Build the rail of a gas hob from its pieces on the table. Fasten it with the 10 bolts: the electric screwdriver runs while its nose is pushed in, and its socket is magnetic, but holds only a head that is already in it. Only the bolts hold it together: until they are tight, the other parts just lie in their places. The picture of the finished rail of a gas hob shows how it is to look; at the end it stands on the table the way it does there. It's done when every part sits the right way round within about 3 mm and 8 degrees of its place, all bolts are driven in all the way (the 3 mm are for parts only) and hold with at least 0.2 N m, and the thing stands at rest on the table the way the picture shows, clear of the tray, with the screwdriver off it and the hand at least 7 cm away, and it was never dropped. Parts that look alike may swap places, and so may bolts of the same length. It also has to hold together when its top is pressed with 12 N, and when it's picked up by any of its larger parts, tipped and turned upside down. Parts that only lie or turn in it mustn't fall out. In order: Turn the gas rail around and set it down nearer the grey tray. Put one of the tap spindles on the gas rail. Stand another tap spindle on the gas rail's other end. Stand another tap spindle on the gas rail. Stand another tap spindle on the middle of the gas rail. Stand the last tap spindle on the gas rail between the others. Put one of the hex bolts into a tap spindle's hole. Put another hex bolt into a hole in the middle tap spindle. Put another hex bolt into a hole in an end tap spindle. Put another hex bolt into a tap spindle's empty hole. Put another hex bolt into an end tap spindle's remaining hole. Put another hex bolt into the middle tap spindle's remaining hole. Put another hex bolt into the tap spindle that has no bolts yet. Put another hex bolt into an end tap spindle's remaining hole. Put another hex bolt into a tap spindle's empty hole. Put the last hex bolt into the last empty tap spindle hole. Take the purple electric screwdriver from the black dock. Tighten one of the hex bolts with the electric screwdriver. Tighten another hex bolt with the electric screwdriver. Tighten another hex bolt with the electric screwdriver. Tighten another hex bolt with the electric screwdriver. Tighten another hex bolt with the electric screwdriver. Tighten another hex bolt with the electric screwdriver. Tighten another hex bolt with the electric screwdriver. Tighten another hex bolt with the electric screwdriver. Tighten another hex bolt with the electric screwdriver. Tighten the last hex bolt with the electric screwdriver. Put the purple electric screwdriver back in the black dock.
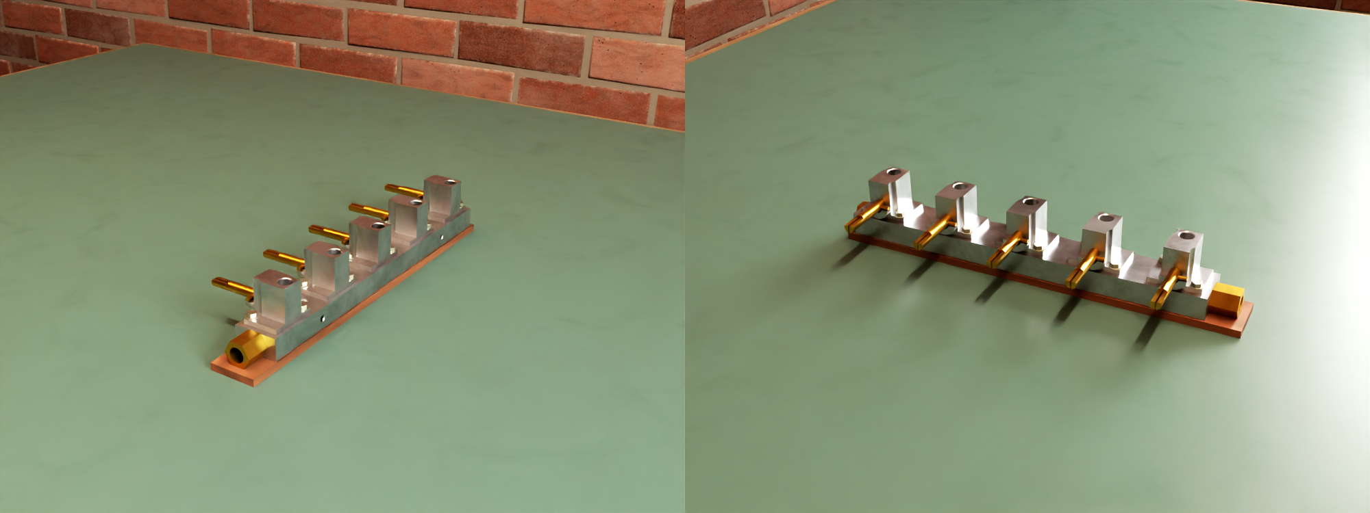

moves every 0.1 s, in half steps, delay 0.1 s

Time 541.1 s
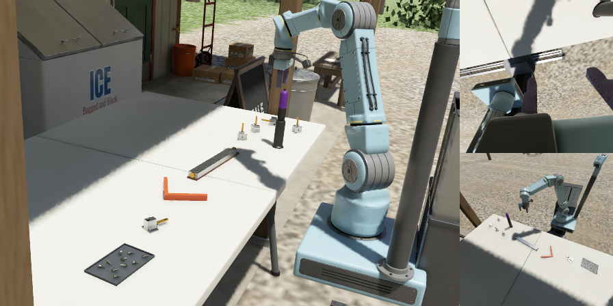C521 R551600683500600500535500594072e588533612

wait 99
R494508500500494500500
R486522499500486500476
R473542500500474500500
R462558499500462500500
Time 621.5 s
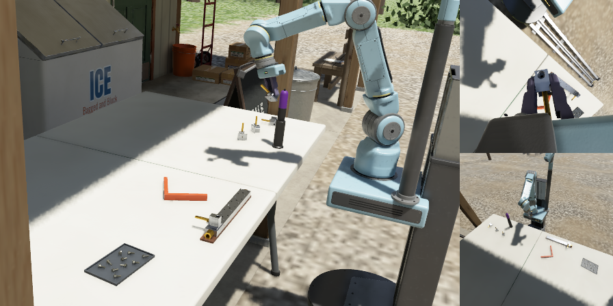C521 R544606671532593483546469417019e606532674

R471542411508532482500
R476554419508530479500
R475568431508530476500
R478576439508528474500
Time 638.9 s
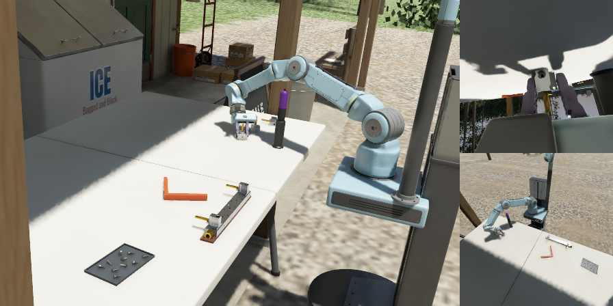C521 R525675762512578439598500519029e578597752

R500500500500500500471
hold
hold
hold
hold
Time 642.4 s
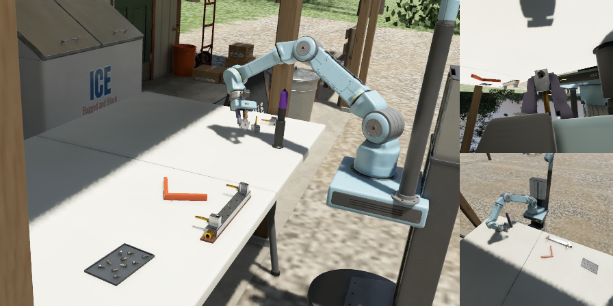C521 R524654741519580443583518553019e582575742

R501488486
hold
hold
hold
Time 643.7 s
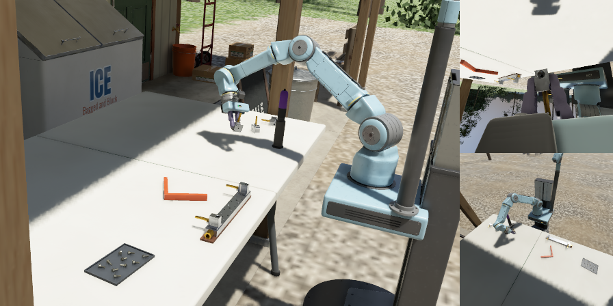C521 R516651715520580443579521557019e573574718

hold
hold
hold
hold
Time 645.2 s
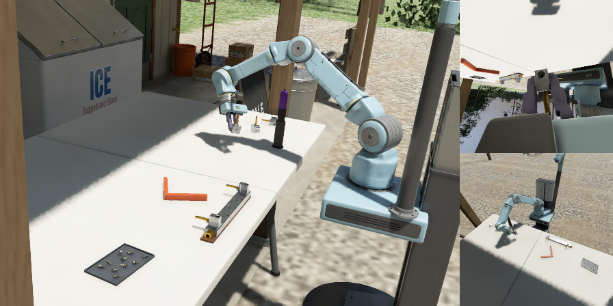C521 R515651714520580443579521557019e573574716

R498492464497482508500
R499488442495470515500
R498486426493460519500
R500486419490454519500
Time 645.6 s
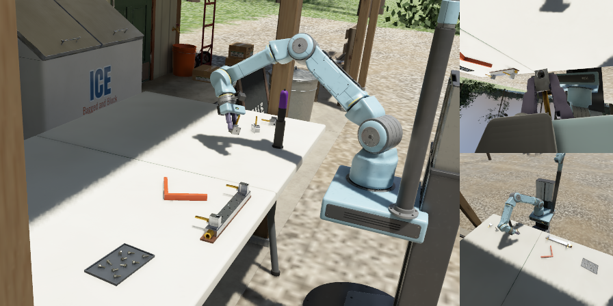C521 R515650704523580444566529569019e573571714

R499488415489450521500
R497490416488450522500
R497490422488452522500
R497492425486452521500
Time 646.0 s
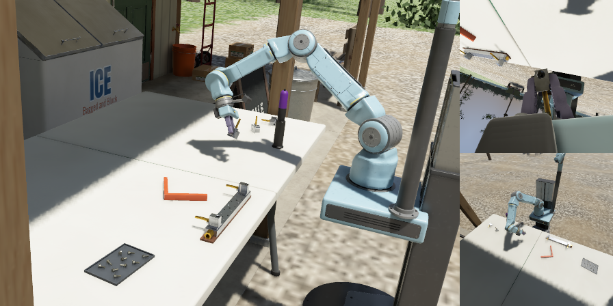C521 R514647684531579448527545585019e570568708

R498494426485450519500
R497496430485450519500
R496496433483452520500
R498498435482452519500e481516493
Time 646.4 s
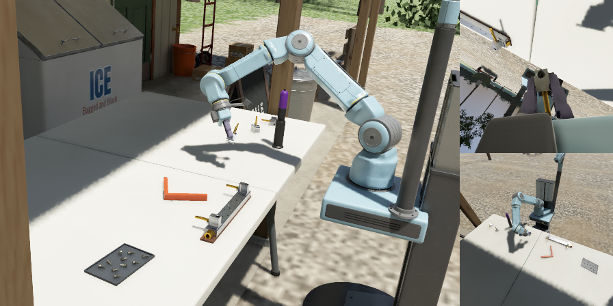C521 R514646671537579451492555583019e567568704

R499498436481452517500
R498500438479452516500
R496500436479452516500
R496500433478452517500
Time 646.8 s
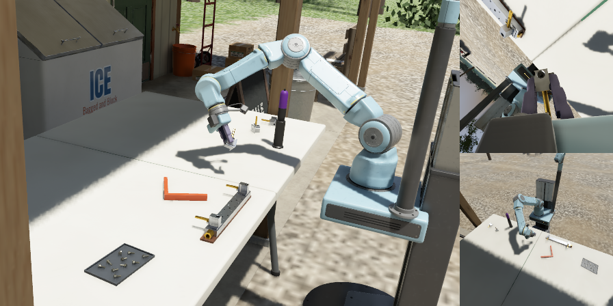C521 R514646657544577454457563565019e563572702

R499500433477454516500
R499500436477454516500
R498502438475454514500
R498500438474454516500
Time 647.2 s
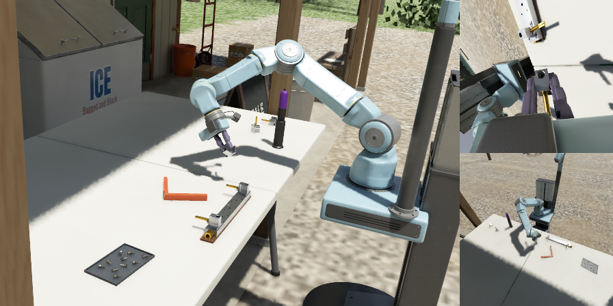C521 R513646643551575458431565533019e557577697

R498500435472454514500
R498498432472454514500
R496500433471456513500
R498500432471456513500
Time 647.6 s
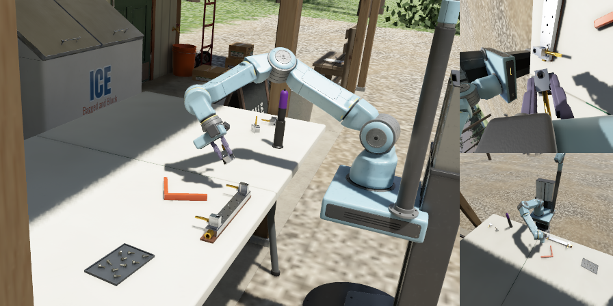C521 R513646628557573461420559493019e550583690

R501502432470456511500
R499506431470456511500e470544454
R498510432468458510500
R497514430468458510500
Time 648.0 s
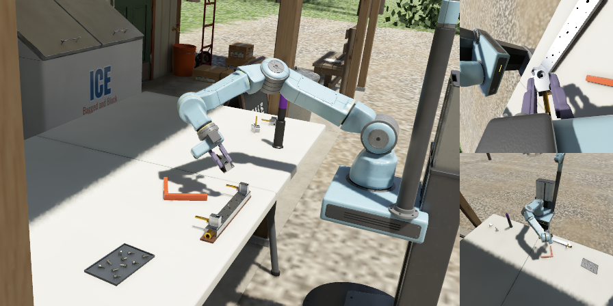C521 R512647613563569465424546454019e544591681

R498518429468460510500
R498526426467462508500
R498532426468464507500
R498536423468464507500
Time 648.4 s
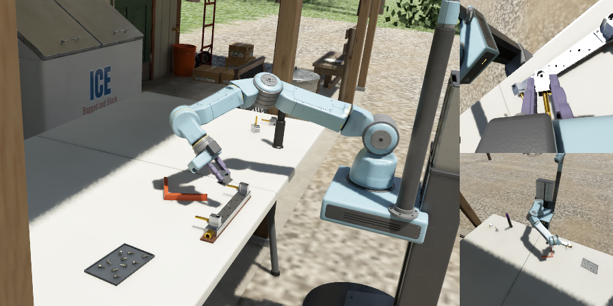C521 R512651598569565468440527425019e538601668

R498538423468466507500
R498534432473472506500
R499530445477476504500
R499530463484484503500
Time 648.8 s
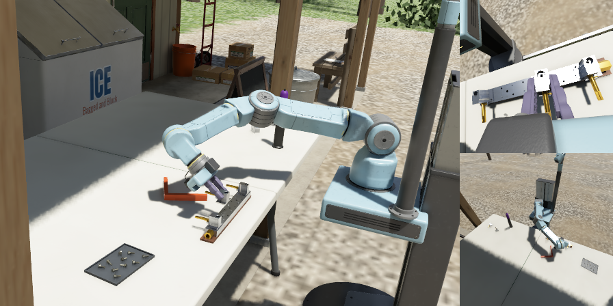C521 R512659582573562471459507409019e535612651

R500528479491492502500
R499522490496496501500
R500518497
R500514500
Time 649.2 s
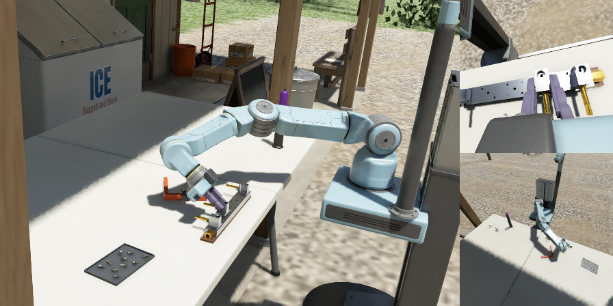C521 R512665578574561472465500406019e535617644

R500510500
R500506500
hold
hold
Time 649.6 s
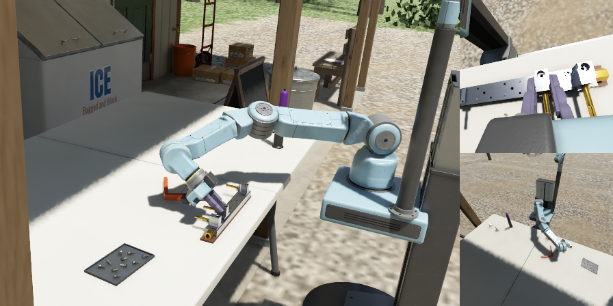C521 R512667578574561472465500406019e535619643

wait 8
R501502499501500501500
R503504500
R501508501
R499508501
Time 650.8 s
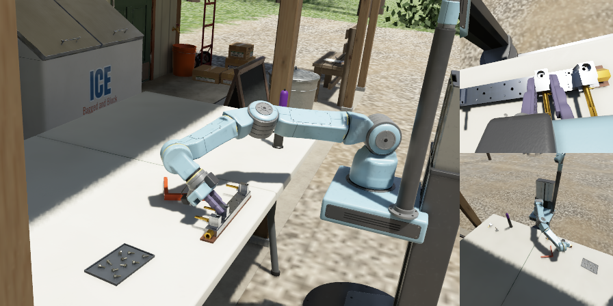C521 R512667578574562473465500406019e535619644

hold
hold
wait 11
R500502500500498500514
R500502500500498500510
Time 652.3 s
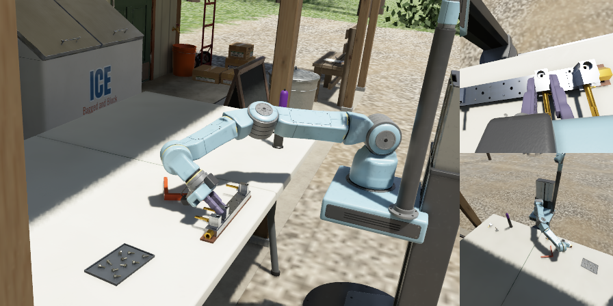C521 R512668578574562473465500406019e535619644

R501502499500500500500
hold
hold
hold
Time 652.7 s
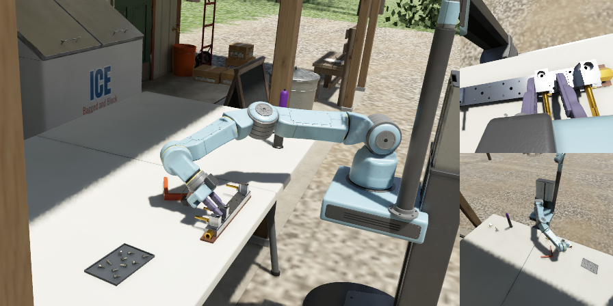C521 R512668578574562473465501406029e535619643

R500498503
R501498507
R501498507
hold
hold
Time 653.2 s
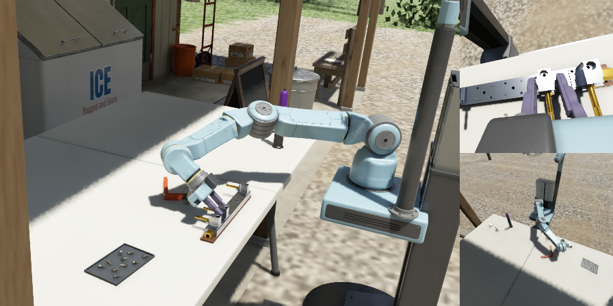C521 R512668579574562473465500406029e535619645

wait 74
R496492501
R490480504
R487470506
R486462505
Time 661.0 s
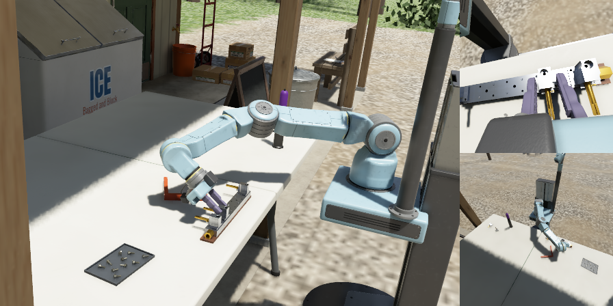C521 R511665580574562473465500406029e535617644

R487458504
R493458501
R499456501e501480501
R500456500501500501500
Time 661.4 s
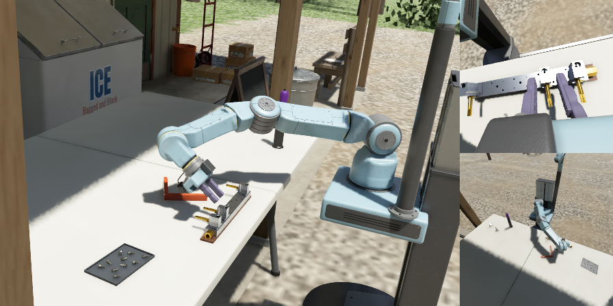C521 R508657581574562473465500406029e536613642

R500458500505506503500
R499460499512512505500
R500464506519518507500
R502474514524524508500
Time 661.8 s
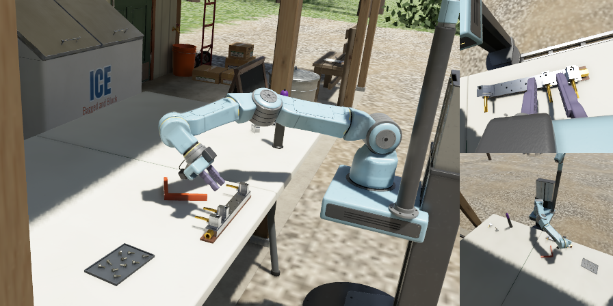C521 R508648580571565473461504408029e536607644

R508482539525528513500
R513488569525530513500
R519492593522530512500e522444617
R523496603519528510500
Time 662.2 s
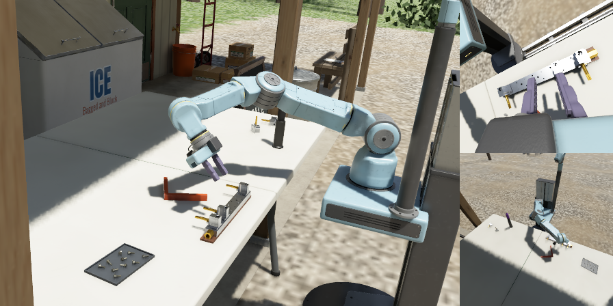C521 R510644589560575473443516419029e539595658

R523498606516526509500
R520500606515524508500
R518502610515524508500
R520502609514524509500e552462591
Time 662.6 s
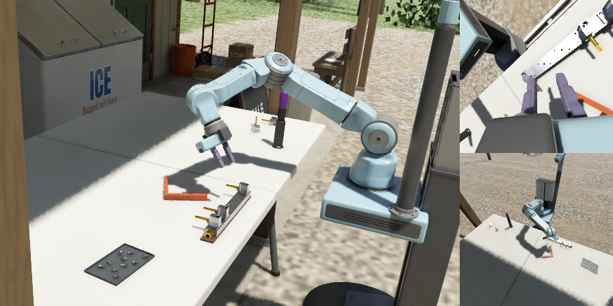C521 R515643611549583472427521435029e547584681

R521500607511524509500
R521500605512526508500
R521500605512526508500
R519500604511526509500
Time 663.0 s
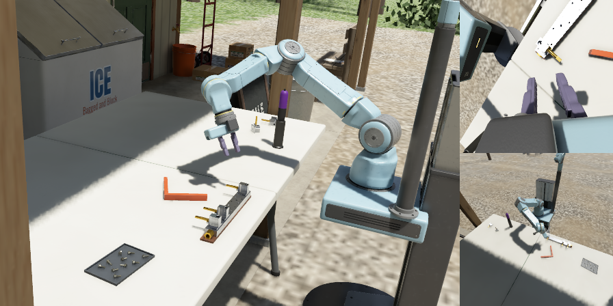C521 R519644635538588472415521452029e559576700

R516500607510526508500e569472562
R520500612510526508500
R522500612508526509500
R524500607508526509500
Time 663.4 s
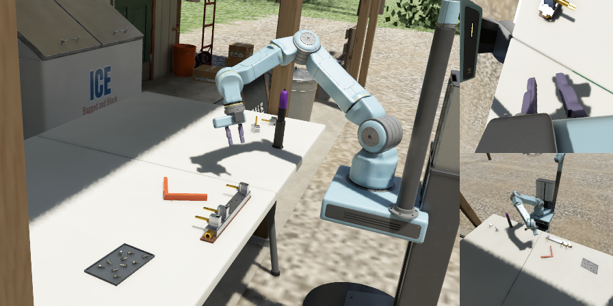C521 R523644658527592473406519472029e574569713

R523502606507526510500e574482546
R521502607505528509500
R520502609505528509500
R520502609505528509500
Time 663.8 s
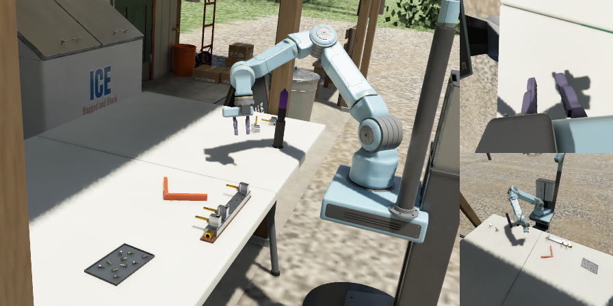C521 R528644682514595473401512493029e591564723

R521500610504528507500e568500533
R521500610502528509500
R520500609501528510500
R520498609501528510500
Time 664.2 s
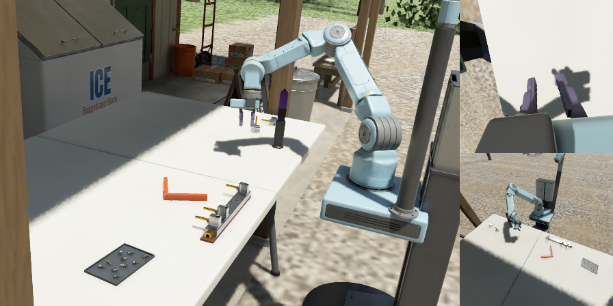C521 R532644705502596474401506514029e605563730

R520498609500528508500
R520498606500526508500
R521498605500526508500e548520527
R521498607498528510500
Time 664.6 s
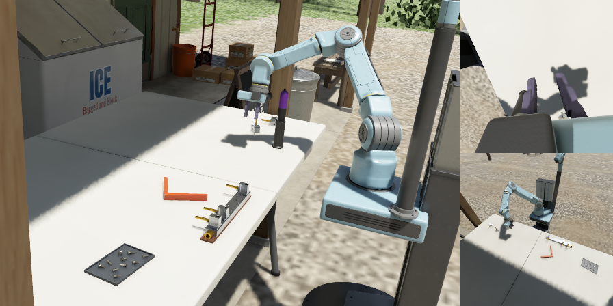C521 R537644729490596474406499534029e617565735

R521500607495528510500
R521500610495528510500
R520500609495528510500
R520500609495528510500
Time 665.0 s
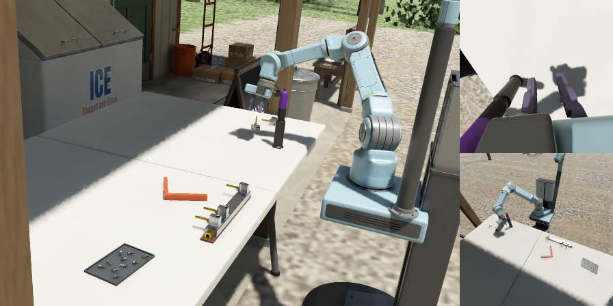C521 R541643752478594475415494553029e626571741

R520502606492528510500e521542527
R520502603491530511500
R519506596489536512500
R517508579486542515500
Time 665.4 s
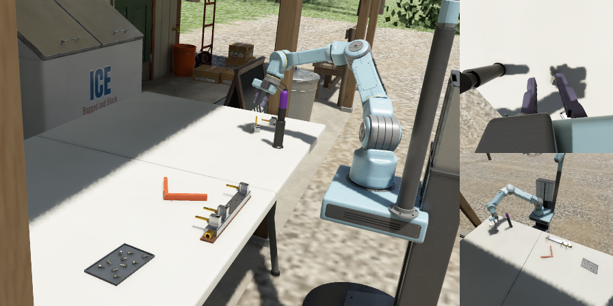C521 R546643776466591476429492570029e631579746

R511514554482544516500
R504522526481540517500
R500538506482534516500e540538515
R501556499485524511500
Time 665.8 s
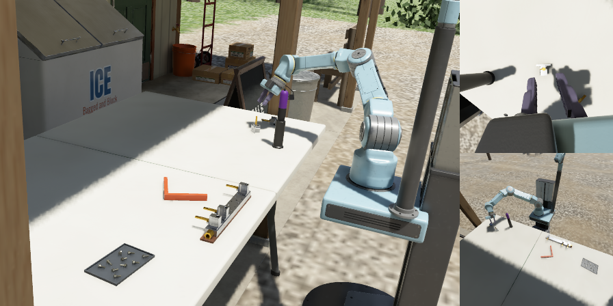C521 R548648788447582478458497591029e639589751

R502568496491514505500
R500570497
R499562499
R497550500
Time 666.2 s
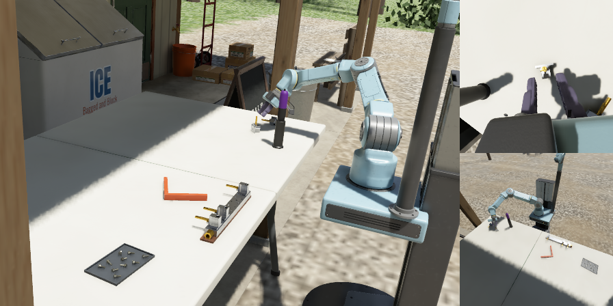C521 R548660787442578479467501594029e641596753

R496536498
R493524498
R493516498
R496512498
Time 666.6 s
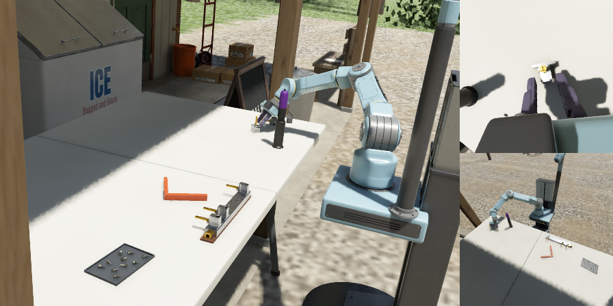C521 R547669787442579479466501594029e640601755

R500508500
R500504500
hold
hold
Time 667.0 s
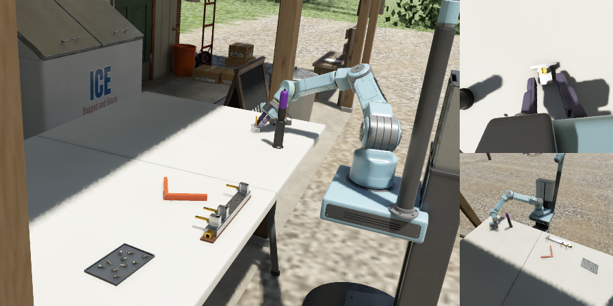C521 R547670787442579479466500594029e639602755

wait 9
R497504500
R496512498
R495516497
R495516497
